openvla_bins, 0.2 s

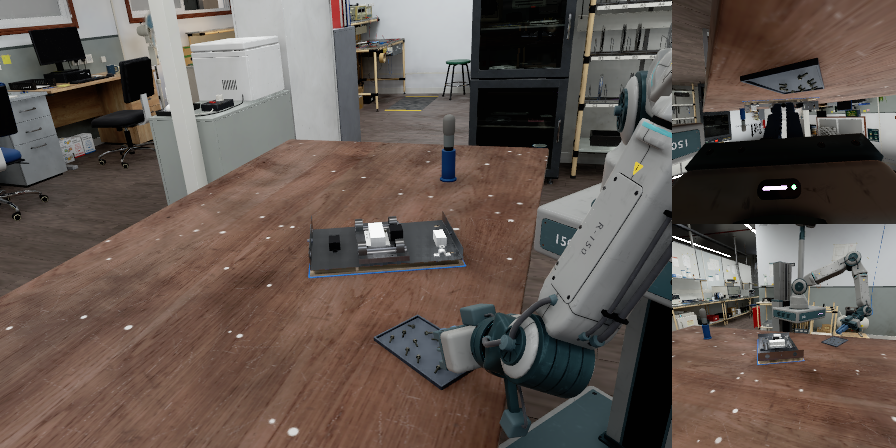R 165 158 722, -19 12 97, -96 17 -21, 6. Base. Camera 497, -7 -91 -40

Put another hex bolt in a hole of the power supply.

116 106 146 105 137 126 11 128 128 128
